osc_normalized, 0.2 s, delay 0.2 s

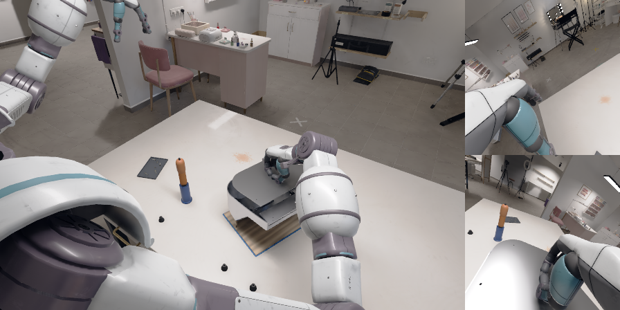R 664 -141 216, -4 13 -99, 48 87 9, 0, tips 24 45 133, 28 67 136, 9 55 79. L 692 523 599, 0 0 -100, -100 0 0, 119, tips 21 14 152, 30 -130 154, 6 -130 154. Base. Camera 16 -441 884, 63 46 -63, 58 -81 -1

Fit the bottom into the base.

[0.000, 0.005, -0.065, 0.003, -0.005, 0.007, 1.00, 0.000, 0.000, 0.000, 0.000, 0.000, 0.000, 0.000, 0.000, 0.000, 0.000, 0.000, 0.000, 0.000, 0.000, 0.000, -1.00, 0.000, 0.000, 0.000, 0.000, 0.000, 0.000, 0.000, 0.000, 0.000, 0.000, 0.000, 0.000]
